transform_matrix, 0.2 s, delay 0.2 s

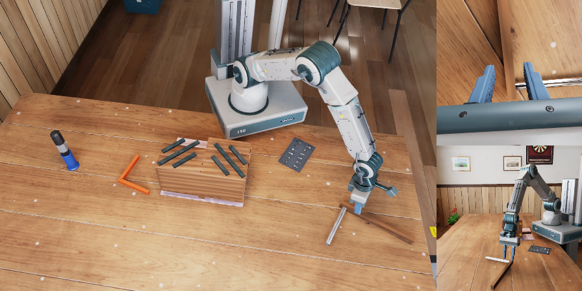R 592 223 823, 17 13 -98, 63 -78 0, 38. Base. Camera 996 -430 1937, -57 19 -80, 30 95 0
matrix: 0.761 0.625 0.172 0.592 0.611 -0.780 0.135 0.223 0.219 0.003 -0.976 0.823; gripper: 0.038
base: 0.000 0.000 0.000

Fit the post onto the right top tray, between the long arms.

matrix: 0.755 0.633 0.171 0.590 0.619 -0.774 0.136 0.227 0.219 0.004 -0.976 0.814
